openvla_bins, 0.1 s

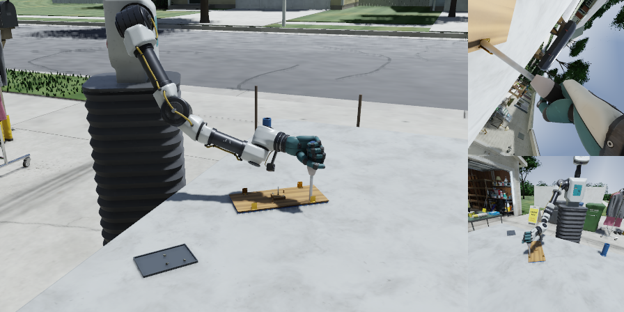R 266 22 1416, 34 41 -84, 94 -10 33, 0, tips 35 64 103, 20 38 67, 5 35 68, -9 32 63, -23 34 57. Base. Camera 692, -1 -94 -35

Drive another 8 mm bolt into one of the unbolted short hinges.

128 128 128 128 128 128 0 128 128 128 128 128 128 128 128 128 128 128 128 128 128 128 128 128 128
